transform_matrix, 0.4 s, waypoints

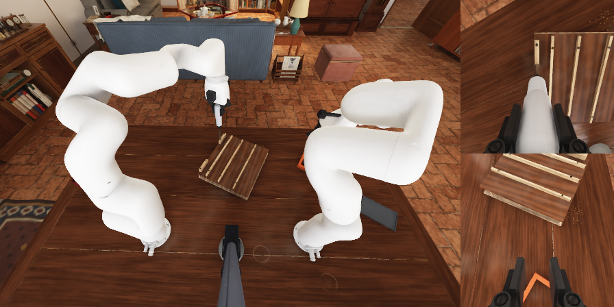R 415 -348 251, 0 64 -77, 100 1 0, 26. L 541 76 283, -1 0 -100, -43 -90 0, 34. Camera -87 2 799, 59 2 -81, 3 -100 0
right matrix: -0.006 1.000 -0.001 0.415 0.765 0.005 0.644 -0.348 0.644 0.004 -0.765 0.251; gripper: 0.026
left matrix: 0.905 -0.425 -0.005 0.541 -0.425 -0.905 -0.001 0.076 -0.004 0.003 -1.000 0.283; gripper: 0.034

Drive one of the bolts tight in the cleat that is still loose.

left matrix: 0.905 -0.425 -0.005 0.540 -0.425 -0.905 -0.001 0.076 -0.004 0.003 -1.000 0.281; gripper: 0.000
